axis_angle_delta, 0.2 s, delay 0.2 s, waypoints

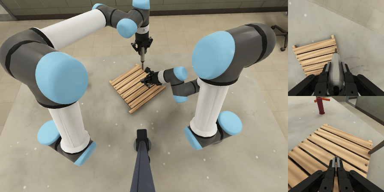R 404 -29 76, 30 70 -65, 92 -39 1, 2. L 535 -27 214, -1 -1 -100, 37 -93 0, 27. Camera -97 -3 844, 45 -2 -89, -5 -100 0

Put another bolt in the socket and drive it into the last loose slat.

right position: -0.1 1.1 -1.6; rotation: 0.89 -0.05 0.45 1.1; gripper: 0.0
left position: -0.3 0.3 -0.1; rotation: -0.08 -1.00 -0.04 0.4; gripper: 1.7
